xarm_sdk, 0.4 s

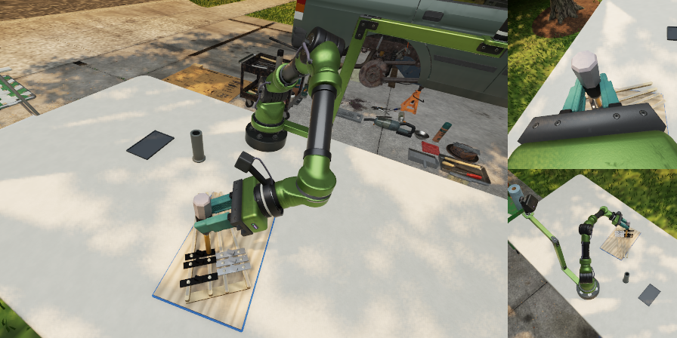R 527 99 177, 41 -76 -51, -88 -47 0, 29. Camera 721 275 562, -66 -29 -69, -47 88 8
arm.set_servo_cartesian([527.3, 99.2, 177.2, 179.8, -59.6, -61.6])
arm.set_gripper_position(266)

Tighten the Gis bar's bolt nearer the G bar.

arm.set_servo_cartesian([526.5, 99.7, 169.9, 179.9, -59.6, -61.7])
arm.set_gripper_position(4)
